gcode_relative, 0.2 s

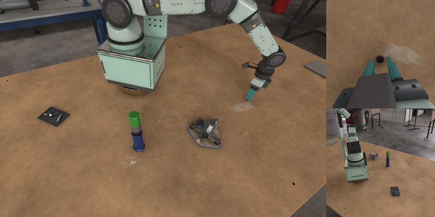R -62 595 31, 0 0 -100, 91 -41 0, 38. Camera 656 319 605, -65 -16 -75, -27 96 3

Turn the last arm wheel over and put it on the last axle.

G91 G1 X-0.7 Y0.3 Z-0.7
